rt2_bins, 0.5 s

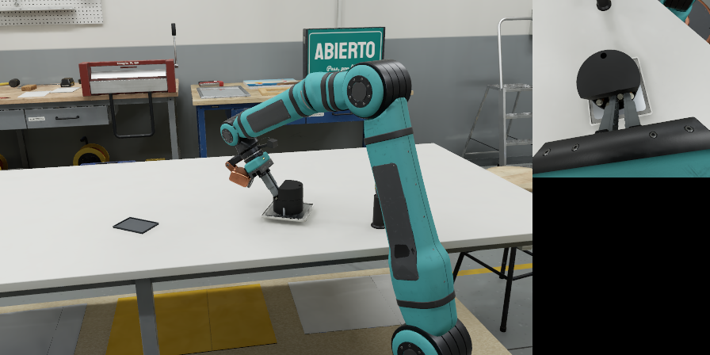R 606 258 82, -28 -47 -83, -89 44 5, 11. Camera -814 509 607, 94 -15 -32, -16 -99 -2

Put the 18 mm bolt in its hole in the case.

0 128 128 128 128 128 128 255
